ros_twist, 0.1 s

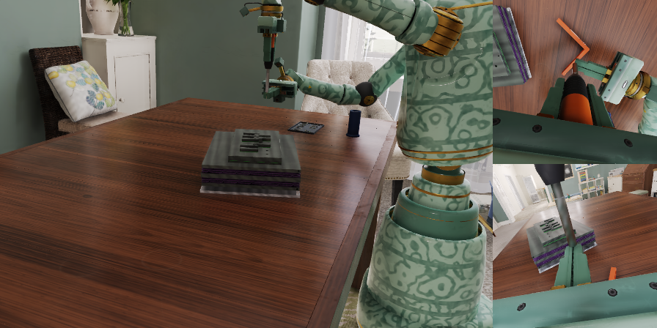R 562 110 148, 9 99 -10, 100 -9 -1, 0. L 562 119 267, -1 0 -100, 0 -100 0, 30. Base. Camera 107 1500 391, 33 -89 -31, -93 -36 4

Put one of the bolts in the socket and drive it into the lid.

right_twist: {linear: {x: 0.000, y: 0.000, z: 0.000}, angular: {x: 0.00, y: 0.00, z: 0.00}}
right_gripper: {position: 0.000}
left_twist: {linear: {x: 0.000, y: 0.000, z: 0.000}, angular: {x: 0.00, y: 0.00, z: 0.00}}
left_gripper: {position: 0.000}
cmd_vel: {linear: {x: 0.000, y: 0.000}, angular: {z: 0.00}}
